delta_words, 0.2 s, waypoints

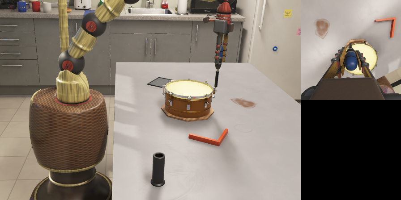R 329 419 1522, 0 100 0, -51 0 -86, 30. Base. Camera 694, 1 39 92, 100 -3 0

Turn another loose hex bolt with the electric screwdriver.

R right 2 up 2 tipaway 0 close 29 B500499500
